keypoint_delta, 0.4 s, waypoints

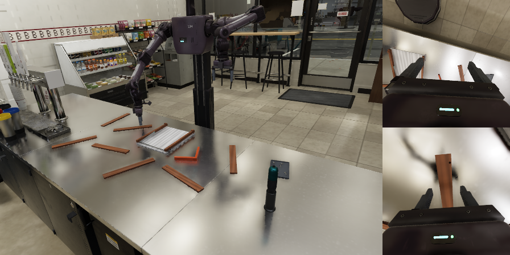R -428 702 1684, 0 100 0, 15 0 -99, 67. L 184 380 1562, 0 100 0, 89 0 -46, 110. Base. Camera 751, -2 42 91, 100 6 0

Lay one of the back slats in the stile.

R498533500501500487497500512 L500500500500500499500500499 B500500500
